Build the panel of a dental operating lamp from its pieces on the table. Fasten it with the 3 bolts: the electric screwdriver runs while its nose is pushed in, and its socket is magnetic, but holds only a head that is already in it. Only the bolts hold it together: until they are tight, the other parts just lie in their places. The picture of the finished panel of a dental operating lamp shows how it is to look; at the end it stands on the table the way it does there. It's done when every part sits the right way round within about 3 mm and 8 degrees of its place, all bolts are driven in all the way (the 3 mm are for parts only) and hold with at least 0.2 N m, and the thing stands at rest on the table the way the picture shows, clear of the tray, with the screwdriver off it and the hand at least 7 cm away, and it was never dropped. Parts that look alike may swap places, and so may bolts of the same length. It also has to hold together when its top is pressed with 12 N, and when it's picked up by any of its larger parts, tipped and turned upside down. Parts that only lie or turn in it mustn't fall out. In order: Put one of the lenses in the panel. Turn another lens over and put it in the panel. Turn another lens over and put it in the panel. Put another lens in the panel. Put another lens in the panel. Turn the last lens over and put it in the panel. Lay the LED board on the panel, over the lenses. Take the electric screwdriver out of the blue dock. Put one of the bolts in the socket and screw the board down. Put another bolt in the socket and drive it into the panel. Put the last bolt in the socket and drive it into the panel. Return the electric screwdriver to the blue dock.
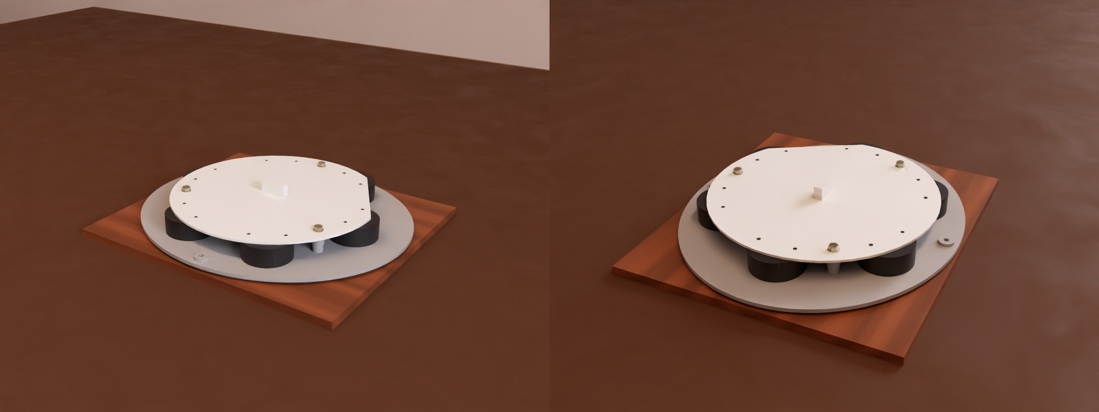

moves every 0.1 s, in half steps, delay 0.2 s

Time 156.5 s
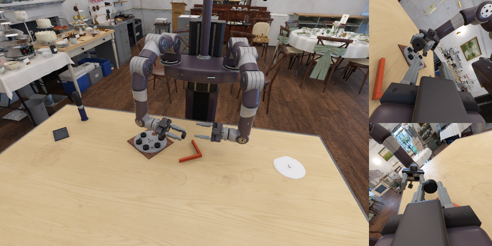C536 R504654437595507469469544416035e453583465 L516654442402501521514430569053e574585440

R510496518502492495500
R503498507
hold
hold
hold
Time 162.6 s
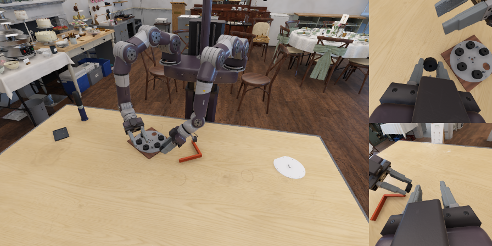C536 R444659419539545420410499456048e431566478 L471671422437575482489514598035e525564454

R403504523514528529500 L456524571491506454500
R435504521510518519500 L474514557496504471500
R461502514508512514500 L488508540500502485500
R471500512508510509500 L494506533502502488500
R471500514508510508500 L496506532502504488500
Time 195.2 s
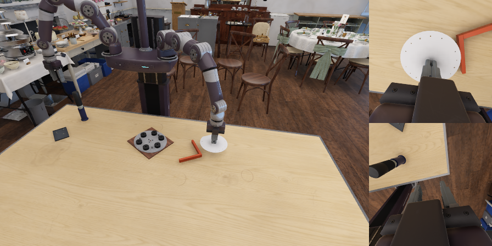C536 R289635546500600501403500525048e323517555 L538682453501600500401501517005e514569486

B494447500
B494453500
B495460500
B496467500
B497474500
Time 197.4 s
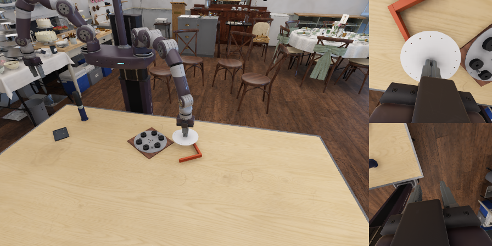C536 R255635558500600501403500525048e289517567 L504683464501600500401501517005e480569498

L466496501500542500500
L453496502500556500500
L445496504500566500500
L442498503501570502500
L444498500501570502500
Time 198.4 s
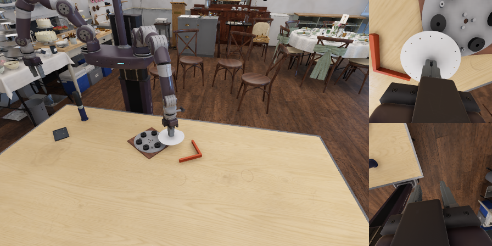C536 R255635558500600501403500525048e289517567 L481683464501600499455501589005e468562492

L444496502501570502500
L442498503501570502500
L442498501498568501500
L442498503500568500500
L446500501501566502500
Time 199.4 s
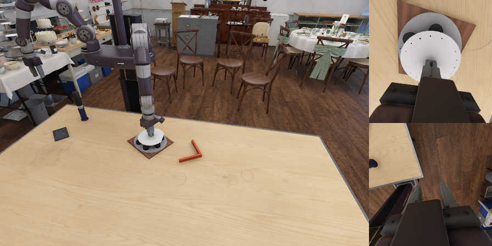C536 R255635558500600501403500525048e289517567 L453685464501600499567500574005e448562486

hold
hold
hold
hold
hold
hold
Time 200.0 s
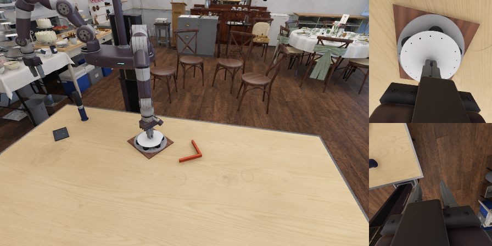C536 R255635558500600501403500525048e289517567 L452687464500600499568500573005e448563486

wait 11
L501500502
L499502503
L497502503
L496500502503500501500
L498500501
L500502500
L501504502
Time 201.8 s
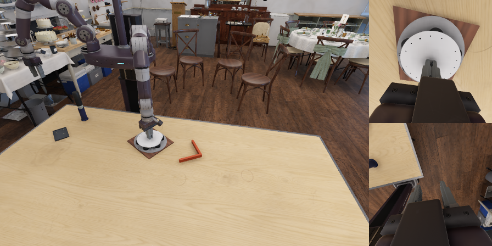C536 R255635558500600501403500525048e289517567 L451688464500600500568500573005e448564486

hold
hold
hold
L501500502
hold
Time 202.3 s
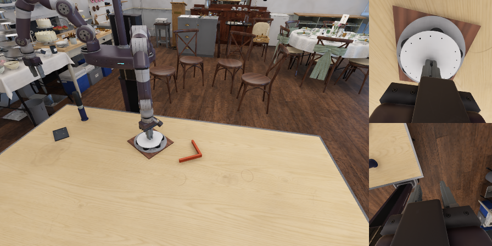C536 R255635558500600501403500525048e289517567 L451688464500600500568500573005e448565486

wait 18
L503500501
hold
hold
hold
hold
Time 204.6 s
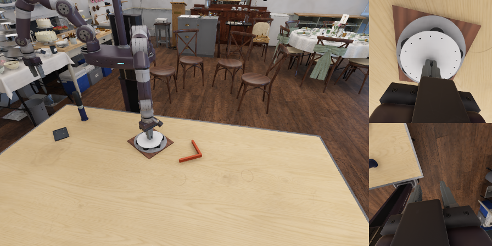C536 R255635558500600501403500525048e289517567 L451688464500600500568500573005e448565486

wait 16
L501500502
L499500503
hold
hold
hold
hold
hold
hold
hold
hold
hold
hold
hold
hold
hold
hold
hold
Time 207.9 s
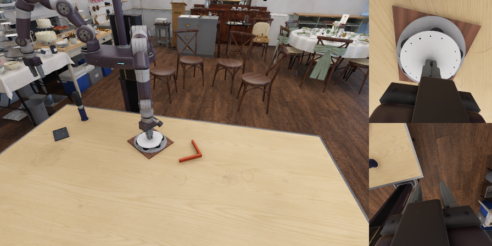C536 R255635558500600501403500525048e289517567 L451688464500600500568500573005e448565486

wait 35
L501500502500502500517
hold
L500498500498500501500
hold
hold
hold
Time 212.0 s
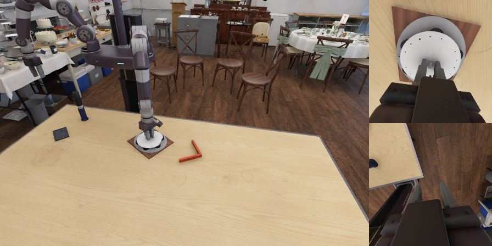C536 R255635558500600501403500525048e289517567 L451689464500600500569500573022e448565486

L503496501
L503484501
L501466502500500500540
L492448506
L478434514500498500500
L455432523500496500500
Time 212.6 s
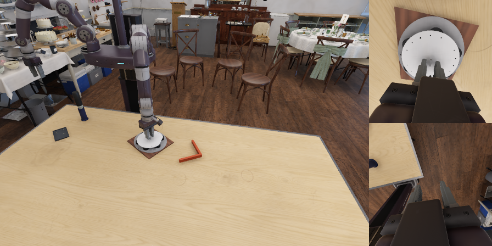C536 R255635558500600501403500525048e289517567 L451684464500600500569500573048e447559487

L436438534502492499500
L421444540502492499500
L416448542501492502500
L414452543501492502500
L414454543503490501500
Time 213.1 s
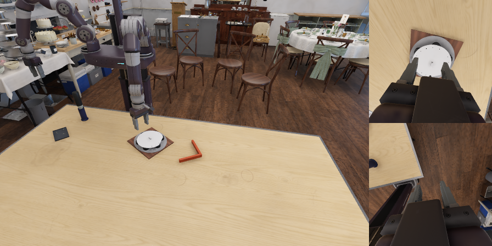C536 R255635558500600501403500525048e289517567 L438669470501600499565500576062e437544490

L414456543503490501500
L412458544501490502500
L410460544501492502500
L410462544503492501500
L410464544502490499500
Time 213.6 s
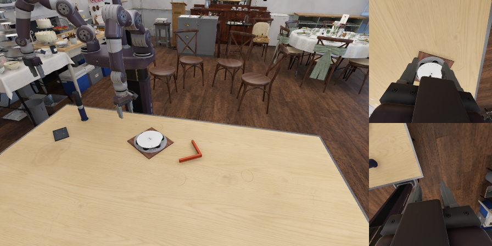C536 R255635558500600501403500525048e289517567 L412656482500600499558501582062e415530500

L411466546500490500500
L411468546501490502500
L409470547501492502500
L407472548501492502500
L407472546503490501500
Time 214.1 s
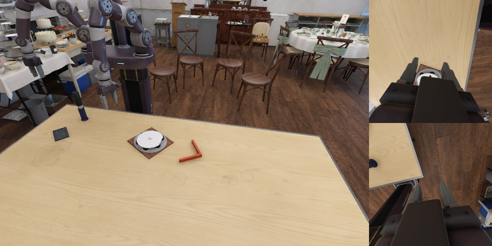C536 R255635558500600501403500525048e289517567 L388647494501600499551501586062e399522513

L405474547503490501500
L402478546501490502500
L403482548501490502500
L405484549501490502500
L405486549501490502500
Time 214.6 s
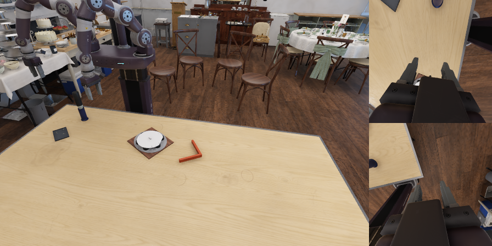C536 R255635558500600501403500525048e289517567 L366641504501600498544501590062e388520524

L403488548502490504500
L407494546501490502500
L412496544501492502500
L430498536501494502500
L454498526501496502500
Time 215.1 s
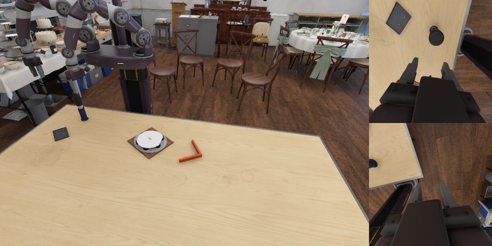C536 R255635558500600501403500525048e289517567 L340638516501600498535501594062e377524534

L478498514
L493498505501498502500
hold
hold
hold
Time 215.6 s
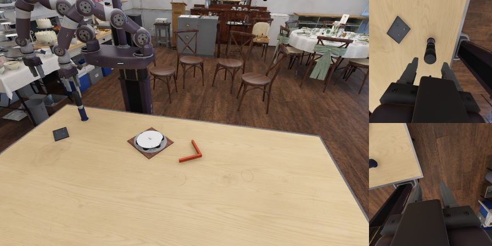C536 R255635558500600501403500525048e289517567 L329638521500600499532501595062e372528538

hold
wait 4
L503504501
L503514501
L502532499
L500550500
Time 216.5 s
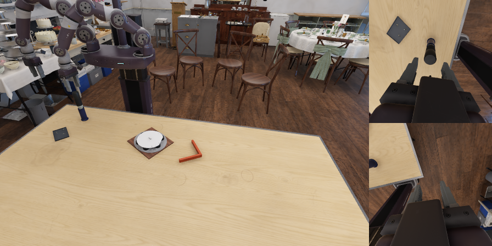C536 R255635558500600501403500525048e289517567 L329639521500600499532501595062e372529538

L501566502
L503576501
L504576500
L504568500
L503550501
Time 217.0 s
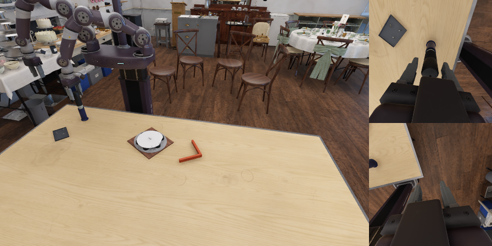C536 R255635558500600501403500525048e289517567 L329656521501600499532501595062e366542536

L503532501
L503516501
L503508501
hold
L503504501
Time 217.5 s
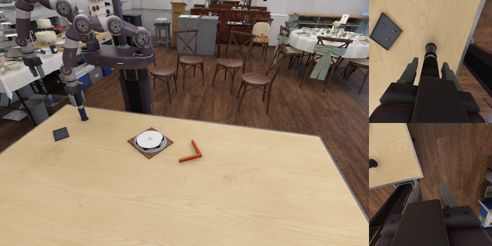C536 R255635558500600501403500525048e289517567 L329664521500600499532501595062e364548535

L503504501500500500460
L503504501500500500460
L503504501500500500460
L503504501500500500490
L503504501500500500490
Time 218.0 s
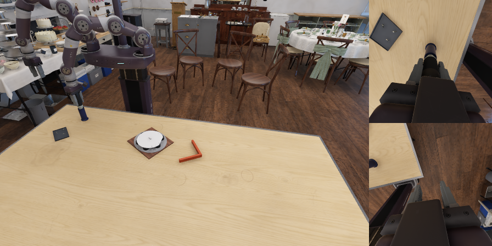C536 R255635558500600501403500525048e289517567 L329664521500600499532501595038e364549535

L503504501500500500490
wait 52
L503498501
L504490500
L503474501
L503452501
L503432503
L503422501
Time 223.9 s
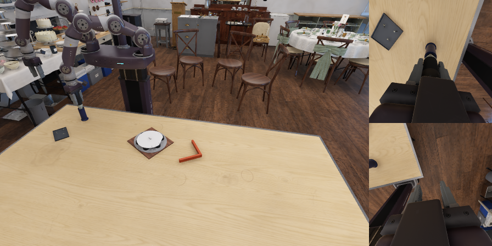C536 R254635558500600501403500525048e289517567 L329662521500600499532501595038e365547535

L502420499
L502420499500500500500
L501422502
L501432502
L501454502
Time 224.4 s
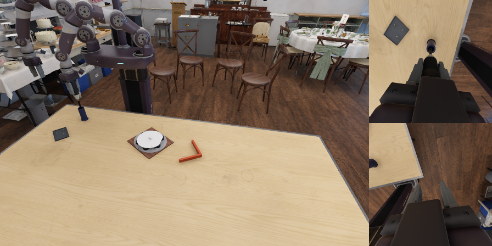C536 R255635558500600501403500525048e289517567 L329642521500600499532501595038e370532537

L503474501
hold
hold
L501496502
hold
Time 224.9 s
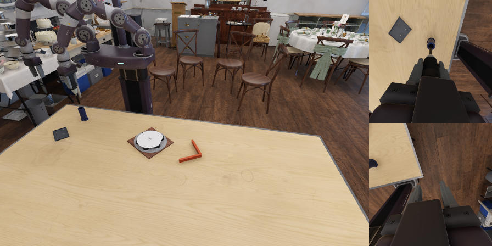C536 R255635558500600501403500525048e289517567 L329634521500600499532501595038e374526539

hold
B500505500
B500518500
B500534500
B500545500
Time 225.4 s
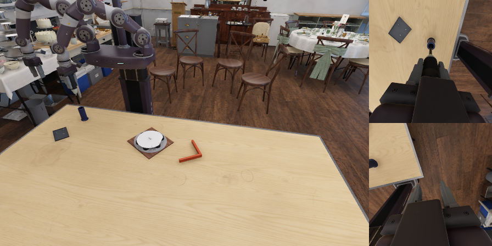C536 R256635557501600501403500525048e292517566 L330634521501600499532501595038e377526538

B499549500
B499543500
B500530499
hold
L486500504
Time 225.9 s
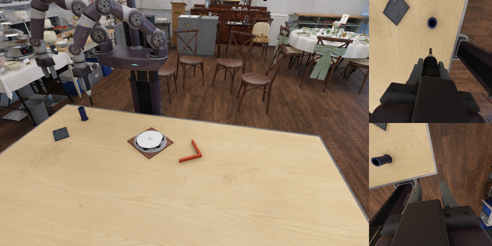C536 R280634553499600501403499525048e311517563 L354634516499600499532501595038e395526534

hold
hold
hold
hold
hold
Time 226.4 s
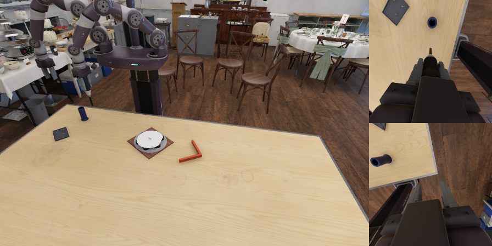C536 R279635553500600501403500525048e314517562 L353634516500600499532501595038e398526534

hold
hold
hold
hold
hold
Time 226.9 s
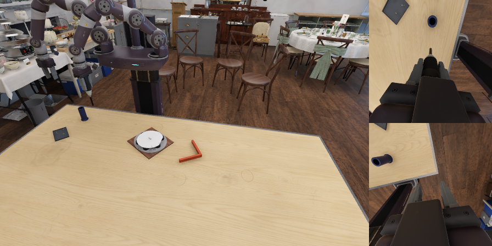C536 R279635553500600501403500525048e314517562 L353634516500600499532501595038e398526534

hold
hold
hold
hold
hold
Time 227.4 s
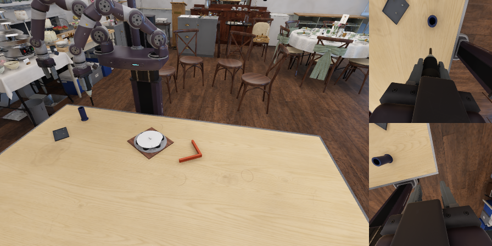C536 R279635553500600501403500525048e314517562 L353634516500600499532501595038e398526534

hold
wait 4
R503498501500500500465
R504502494500502500500 L511496500500498500500
R508508483 L524496496500494500500
R515522463500506500500 L550496490500488500500
